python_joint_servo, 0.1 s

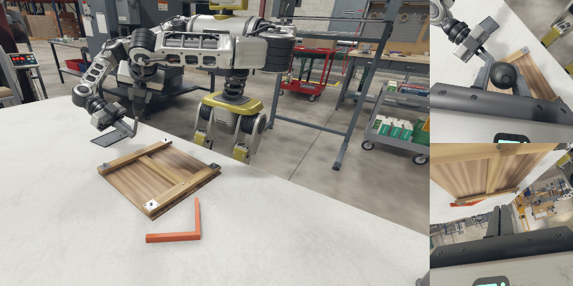R joints 68 40 -93 71 143 -66 85, 453 -99 127, -25 81 -53, -97 -25 9, 2. L joints 87 22 -88 78 126 -71 -90, 448 -35 269, -31 -61 -73, -71 66 -25, 36. Torso joints 443. Base. Camera 857 521 481, -73 -49 -48, -58 82 4
right.servo_j([1.189, 0.700, -1.624, 1.244, 2.494, -1.144, 1.481])
right.gripper.move(0.002)
left.servo_j([1.519, 0.389, -1.538, 1.357, 2.205, -1.243, -1.567])
left.gripper.move(0.036)
torso.move(0.443)
base.move(0.000, 0.000, 0.000)

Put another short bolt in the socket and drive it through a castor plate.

right.servo_j([1.189, 0.701, -1.622, 1.246, 2.497, -1.145, 1.480])
right.gripper.move(0.000)
left.servo_j([1.518, 0.390, -1.539, 1.360, 2.204, -1.238, -1.566])
left.gripper.move(0.026)
